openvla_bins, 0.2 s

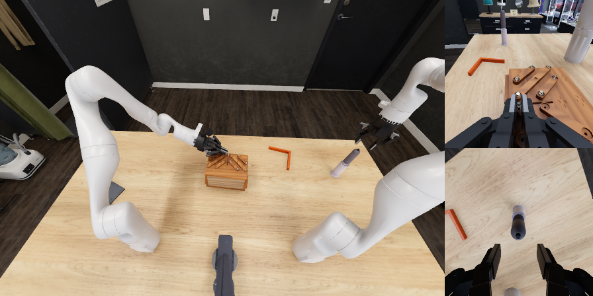R 626 -24 736, 0 64 77, 84 42 -35, 50. L 1 13 840, 91 40 14, -22 73 -65, 6. Camera 1581, 0 -64 -77

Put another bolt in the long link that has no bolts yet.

128 128 128 128 128 128 149 129 129 128 128 128 128 16
